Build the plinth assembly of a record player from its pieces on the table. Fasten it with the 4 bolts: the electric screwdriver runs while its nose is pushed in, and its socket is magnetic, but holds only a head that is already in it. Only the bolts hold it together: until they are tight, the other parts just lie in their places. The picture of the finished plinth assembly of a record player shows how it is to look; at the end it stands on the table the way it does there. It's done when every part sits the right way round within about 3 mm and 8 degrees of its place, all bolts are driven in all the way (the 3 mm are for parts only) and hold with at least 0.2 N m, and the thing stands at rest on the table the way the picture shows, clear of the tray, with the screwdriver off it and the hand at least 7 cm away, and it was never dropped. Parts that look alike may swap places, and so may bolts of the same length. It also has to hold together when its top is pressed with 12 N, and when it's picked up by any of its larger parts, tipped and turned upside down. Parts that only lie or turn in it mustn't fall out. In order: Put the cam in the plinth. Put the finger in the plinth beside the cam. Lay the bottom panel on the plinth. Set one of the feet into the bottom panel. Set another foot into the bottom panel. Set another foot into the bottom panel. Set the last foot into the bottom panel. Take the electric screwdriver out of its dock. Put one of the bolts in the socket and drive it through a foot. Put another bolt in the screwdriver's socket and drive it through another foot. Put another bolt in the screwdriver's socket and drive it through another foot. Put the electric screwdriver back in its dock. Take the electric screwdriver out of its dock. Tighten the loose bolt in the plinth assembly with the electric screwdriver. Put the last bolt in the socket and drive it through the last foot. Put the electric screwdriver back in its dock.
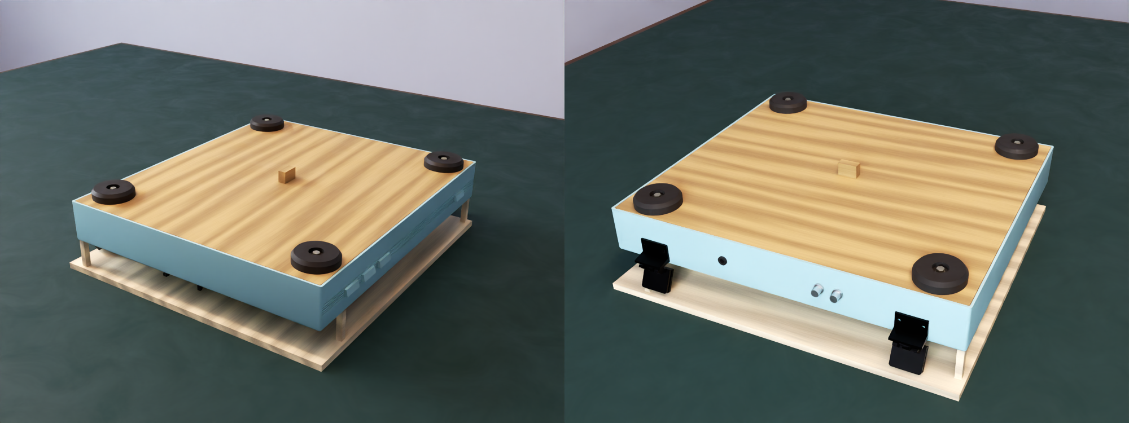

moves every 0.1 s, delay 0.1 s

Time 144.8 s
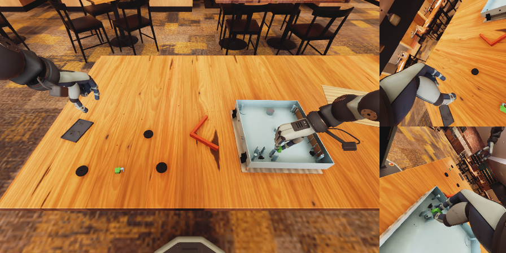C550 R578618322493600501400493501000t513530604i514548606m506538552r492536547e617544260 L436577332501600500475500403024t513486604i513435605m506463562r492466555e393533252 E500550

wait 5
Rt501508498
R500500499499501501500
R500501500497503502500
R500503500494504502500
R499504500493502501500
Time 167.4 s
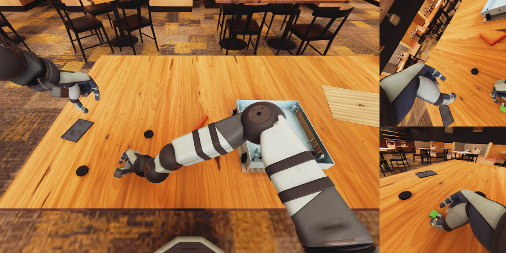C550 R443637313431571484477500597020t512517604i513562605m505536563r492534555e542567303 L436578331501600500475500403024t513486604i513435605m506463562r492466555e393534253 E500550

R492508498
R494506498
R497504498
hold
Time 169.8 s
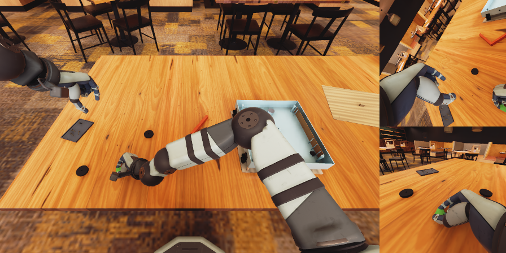C550 R439641313431571484478500598005t513527605i513552605m506537557r492534551e538570303 L436578331501600500475500403024t513486604i513435605m506463562r492466555e393534253 E500550

Rr500500498
Ri502490497m500500498r500500498
Rm500500498r500501498
hold
Rm500501498
Rr499501499
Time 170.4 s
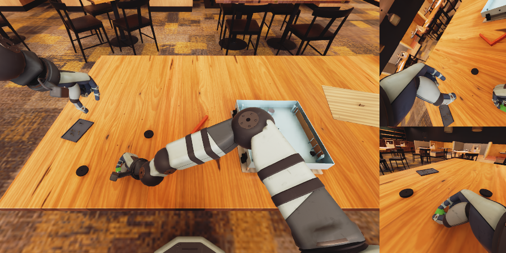C550 R439641313431571484478500598005t513527605i513552605m506537554r492535548e538570303 L436578331501600500475500403024t513486604i513435605m506463562r492466555e393534253 E500550

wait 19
Rt501510497
hold
hold
hold
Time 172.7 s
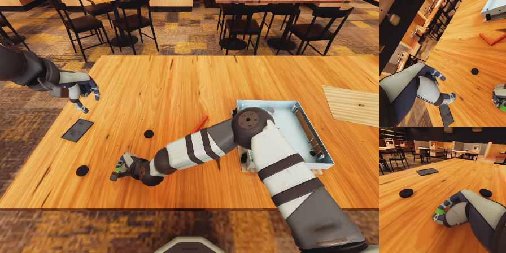C550 R439641313431571484478501598006t514527605i513552605m506538553r491536547e538570303 L436578331501600500475500403024t513486604i513435605m506463562r492466555e393534253 E500550

R500499499
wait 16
R501498499
hold
hold
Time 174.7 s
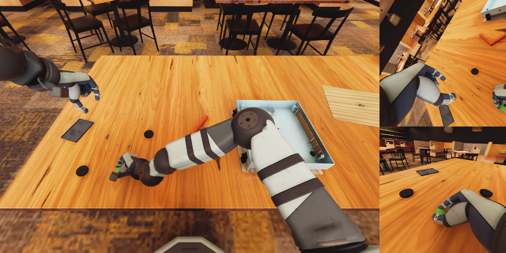C550 R439641312431571484478500598006t514527605i513552605m506538553r491536547e538570303 L436578331501600500475500403024t513486604i513435605m506463562r492466555e393534253 E500550

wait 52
Ri501491497
hold
hold
R501497499
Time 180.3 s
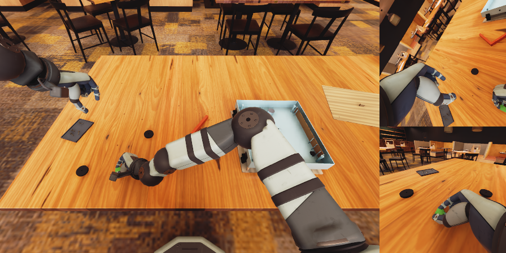C550 R439640312431571484478500598005t514527605i513553605m506538553r491536547e538570303 L436578331501600500475500403024t513486604i513435605m506463562r492466555e393534253 E500550

R501489499
R503480500
R510470501
R521466502
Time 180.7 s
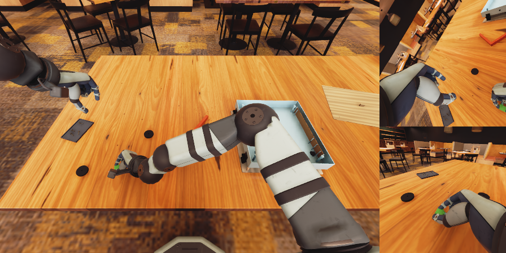C550 R440635313431571484478500598005t514527605i513553605m506538553r491536547e539568303 L436578331501600500475500403024t513486604i513435605m506463562r492466555e393534253 E500550

R534469504
R543475506
R547478506
R547480506
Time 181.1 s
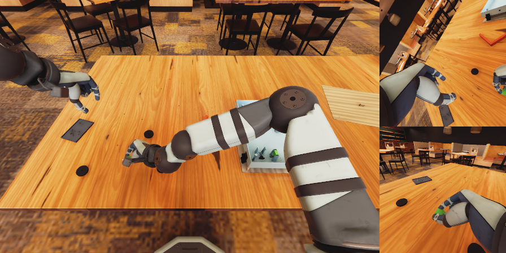C550 R455623315431571485479500598005t514527605i513553605m506538553r491536547e552557303 L437578331501600500475500403024t513486604i513435605m506463562r492466555e393534253 E500550

R546480506e550488492
R546479506
R546479505
R546480505
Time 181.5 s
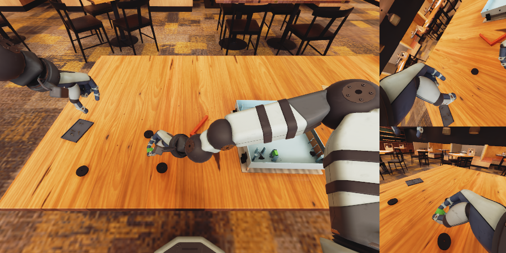C550 R474614318431571485479500598005t514527605i513552605m506538553r491536547e573551299 L436578331501600500475500403024t513486604i513435605m506463562r492466555e393534253 E500550

R545481506 L501499499
R545481507
R546481507e546502471
R547481506
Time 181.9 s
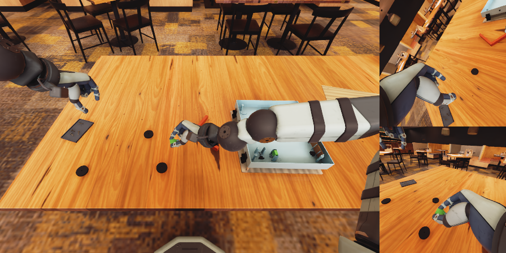C550 R493606321431571485478500598005t514527605i513552605m506538553r491536547e593547290 L436578331501600500475500403024t513486604i513435605m506463562r492466555e392534253 E500550

R547482506i501491498
R545481506
R545481506
R545480506
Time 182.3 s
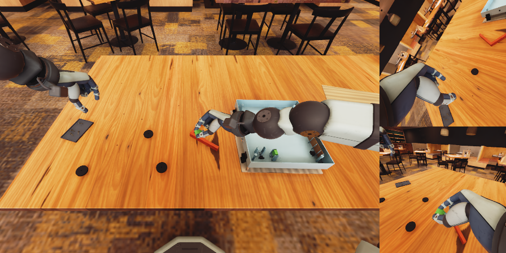C550 R512598324431571485478500598005t514527604i513553606m506538553r491536547e610549276 L436577331501600500475500403024t513486604i513435605m506463562r492466555e392534253 E500550

R546479507i502490497
R546478507t501509498
R546478506
R546479506i501490497
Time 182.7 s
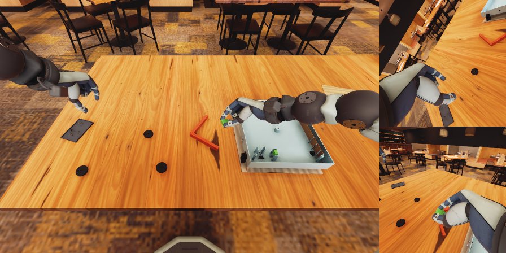C550 R532589327431571485478500598005t514527605i513552606m506538553r491536547e620552262 L436577332501600500475500403024t513486604i513435605m506463562r492466555e392534253 E500550

R546480506
R546480506
R547480505
R546480505
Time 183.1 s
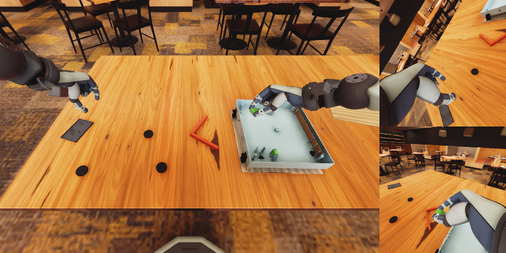C550 R551581330431570485478500598005t514527605i513552606m506538553r491536547e625555253 L436577332501600500475500403024t513486604i513435605m506463562r492466555e392534253 E500550

R542482504t500509497
R534486503
R525489503
R515492502
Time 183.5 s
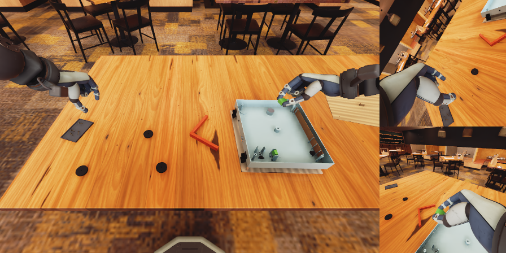C550 R568574332431570485478500598005t514527605i513552606m506538553r491536547e626556249 L436577332501600500475500403024t513486604i513435605m506463562r492466555e392534253 E500550

R506496500
hold
hold
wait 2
B500496500
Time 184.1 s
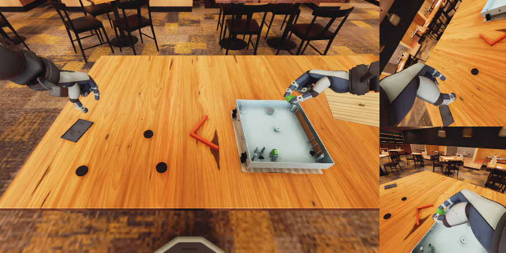C550 R571573332431571484478500598005t514527605i513552606m506538553r491536547e626555249 L436577332501600500475500403024t513486604i513435605m506463562r492466555e392534253 E500550

B500490500
B500483500
B500477500
B500471501
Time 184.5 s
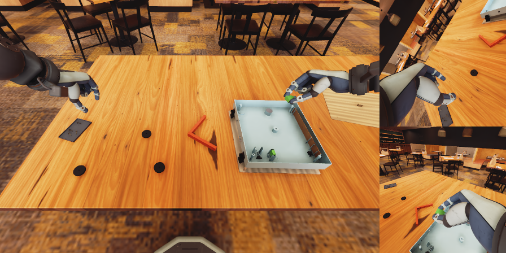C550 R571573332431571484478500598005t514527605i513552606m506538553r491536547e627555249 L436577332501600500475500403024t513486604i513435605m506463562r492466555e393534253 E500550

B500465501
B500460500
B500455500
R502500499 B500450501
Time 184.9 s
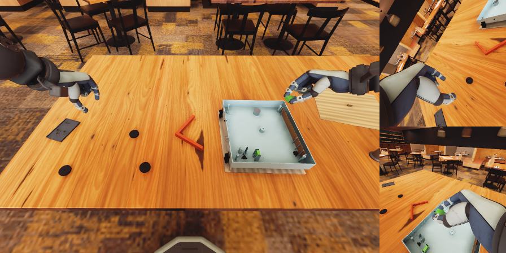C550 R571573332431571484478500598005t514527605i513552606m506538553r491536547e626555249 L436577332501600500475500403024t513486604i513435605m506463562r492466555e393534253 E500550

B500445501
B500441501
B500437501
B500434501
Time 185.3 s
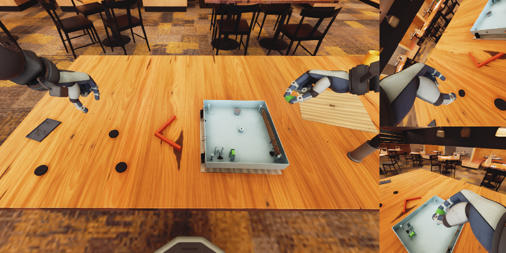C550 R571573332431571484478500598005t514527605i513552606m506538553r491536547e626555249 L436577332501600500475500403024t513486604i513435605m506463562r492466555e393534253 E500550

B500432500
B500430500
B500429501
B501428501
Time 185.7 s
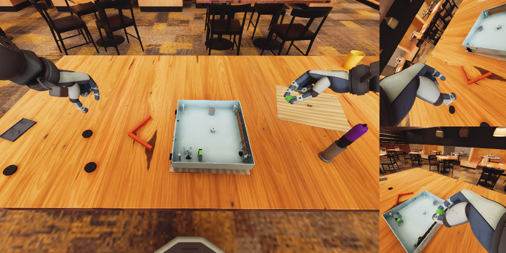C550 R571573332431571484478500598005t514527605i513552606m506538553r491536547e626555249 L436577332501600500475500403024t513486604i513435605m506463562r492466555e392534253 E500550

B501427501
B500427501
B500429501
Rt500509497 B500430501
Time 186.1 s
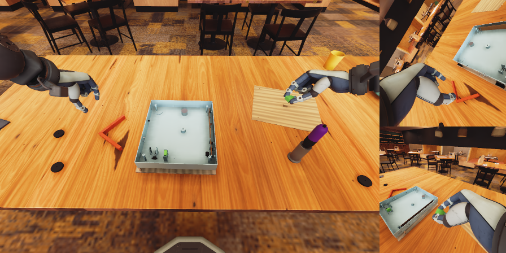C550 R571573332431571484478500598005t514527605i513552606m506538553r491536547e625555249 L436577332501600500475500403024t513486604i513435605m506463562r492466555e392534253 E500550

B500432501
B500435501
B500438501
B500441501
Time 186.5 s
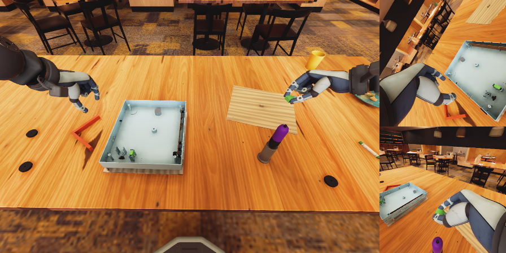C550 R571573332431571484478500598005t513527604i513552606m506538553r491536547e625555250 L436577332501600500475500403024t513486604i513435605m506463562r492466555e392534253 E500550

B500445501
B500450500
B500455500
B500460500
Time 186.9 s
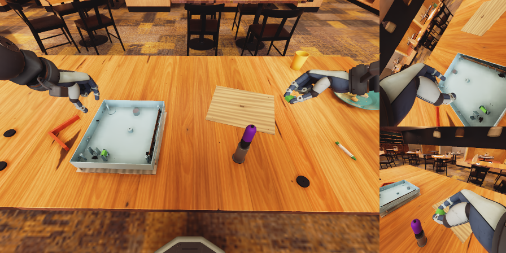C550 R571573332431571484478500598005t513527604i513552606m506538553r491536547e625555249 L436577332501600500475500403024t513486604i513435605m506463562r492466555e392534253 E500550

B500465501
B500471501
B500478500
B500484500
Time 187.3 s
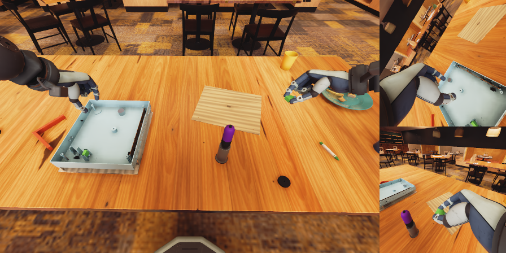C550 R571573332431571484478500598005t513527604i513552606m506538553r491536547e625555250 L436577332501600500475500403024t513486604i513435605m506463562r492466555e391534253 E500550

B500490500
hold
hold
hold
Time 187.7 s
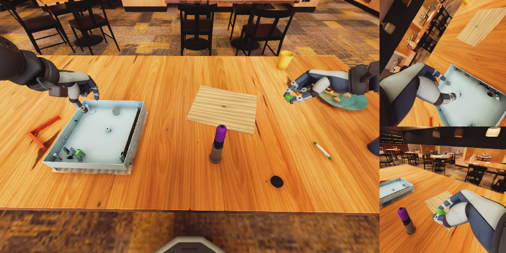C550 R570573332431571484478500598005t513527604i513552606m506538553r491536547e625555250 L436577332501600500475500403024t513486604i513435605m506463562r492466555e391534253 E500550

hold
hold
hold
hold
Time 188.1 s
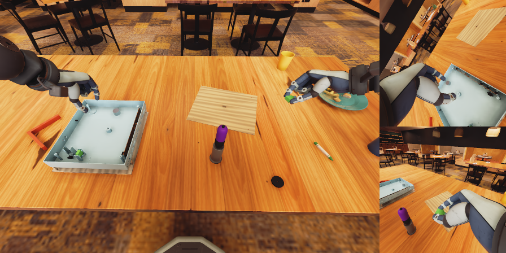C550 R571573332431571484478500598005t513527604i513552606m506538553r491536547e626555249 L436577332501600500475500403024t513486604i513435605m506463562r492466555e392534253 E500550

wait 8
Rt500508498
hold
hold
Rt500509498
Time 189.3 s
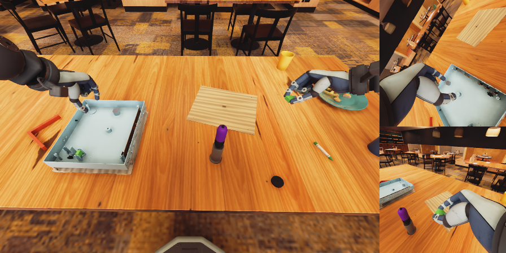C550 R571573332431571484478500598005t513527604i513552606m506538553r491536547e626555249 L436577332501600500475500403024t513486604i513435605m506463562r492466555e392534253 E500550

hold
hold
hold
Rt501509497
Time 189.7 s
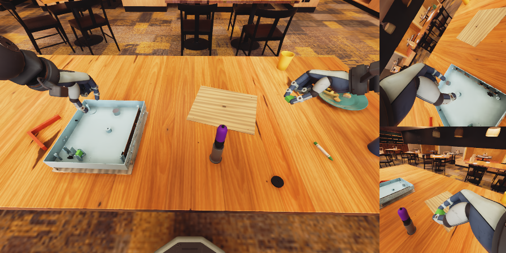C550 R571573332431571484478500598005t513527605i513552606m506538553r491536547e626555249 L436577332501600500475500403024t513486604i513435605m506463562r492466555e392534253 E500550

hold
hold
hold
hold
hold
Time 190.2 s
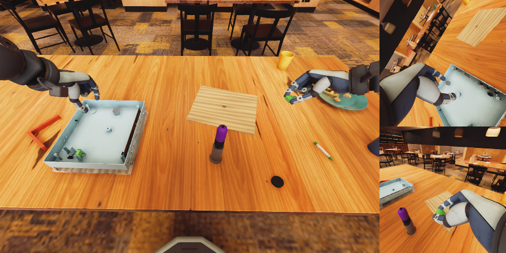C550 R571573332431571484478500598005t513527604i513552606m506538553r491536547e626555249 L436577332501600500475500403024t513486604i513435605m506463562r492466555e392534253 E500550

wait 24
Lt500499500i500501500
R495499500501500500500 L500498501499499498500t500495500i500505500
R490498501502501501500 L501497503498497496500
R482498503504502502500 L502496506496494493500t500495500i500505500
R475498504506503502500t502509498 L502494509494492490500t500496500i500505500
R468497506507504503500 L503493510493491488500t500496500
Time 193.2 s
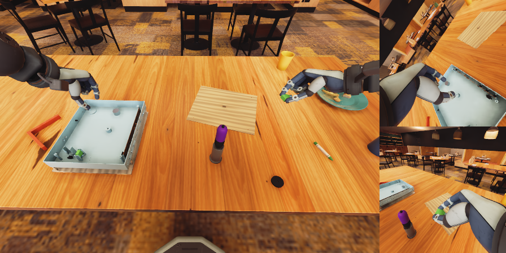C550 R567573333430570487480497598005t513527604i513552606m506538553r491536547e626555250 L437576333506600497479498402018t513482604i513440605m506463562r492466555e393534254 E500550

R463496508508504503500 L504493511492491487500t500499500i500502500
R461497508509504503500t500509497 L504493511492490486500t500495499i500506499m500500499r500500499
R462497508509505504500 L503493511492490486500t500492498i501509498m500500497r500500497
R462497507509505504500 L503493511492490486500t500492498
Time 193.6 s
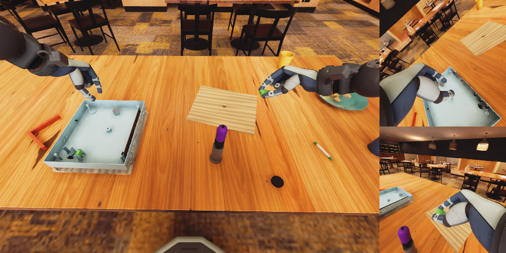C550 R552572337427568499485486598005t514527605i513552605m506538553r491536547e625555252 L439573338526596488492489401012t513479604i513444605m506463562r492466555e396533259 E500550

R462496507509505503500 L504493511492490487500t500502501i500496501m500500501r500500501
R462496508509504503500t501509498 L504493511492489487500
R462497508509504504500 L504493511492489486500
R461497507509505504500 L504493511492490486500i499498500
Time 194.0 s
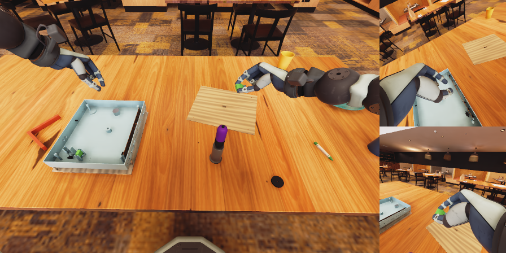C550 R536570342424564513493473596005t513527604i513552605m506538553r491536547e621551258 L441570343547587482503478403008t513476604i513446605m506464561r492466554e399533263 E500550

R460497507509505504500 L504493511493490487500
R461497507509504503500e479492529 L505494511493490487500
R462497507509504503500 L505494511492490486500
R462497507509505504500 L505494511492490486500
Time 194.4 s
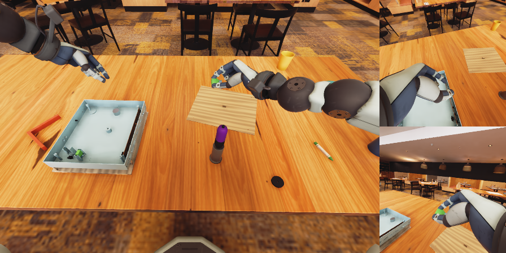C550 R519569345422558525501461592005t514527605i513552605m506538553r491536547e614547269 L444567348565573481512465407011t513478605i513444605m506463562r492466555e400534268 E500550

R462496507509505504500 L505494510492490487500
R462496507509505503500 L505494510492490487500
R461496507509504503500 L505493510492489486500
R461497508509504504500 L505493509492489486500
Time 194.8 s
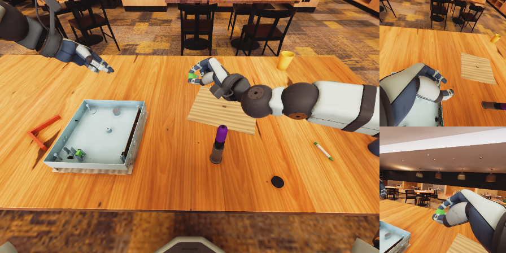C550 R503568349422550538509449586005t514527605i513552605m506538553r491536547e602543281 L447564353581556484517451414011t513478605i512444605m506463562r492466555e402537272 E500550

R461497508509505504500t500509497 L505493508492490486500
R462497508509505503500 L507495508493491487500
R463497508509504503500e459507522 L511497508494491489500
R466498507508504503500 L518500504495493492500
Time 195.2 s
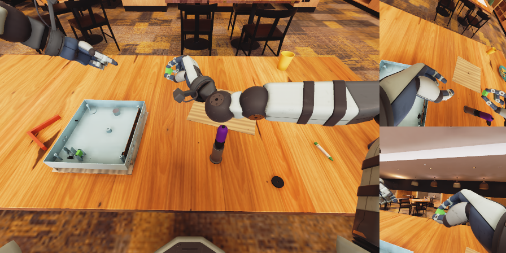C550 R486566353422541548517439578005t513527605i513552606m506538553r491536547e586543292 L449562357592537491518438423011t513478605i512444605m506463562r492466555e401541274 E500550

R472498505507504503500 L526504500497496495500
R480497503505503502500 L525505498
R487498502503502502500 L520505498
R493498501502501501500 L512503498
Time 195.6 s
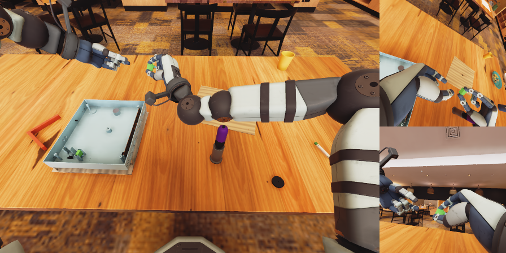C550 R474566356424533556523433571005t513527604i513552605m506538553r491536547e572545297 L458563359596529496518433428011t513478605i512444605m506463562r492466555e400544276 E500550

hold
hold
hold
hold
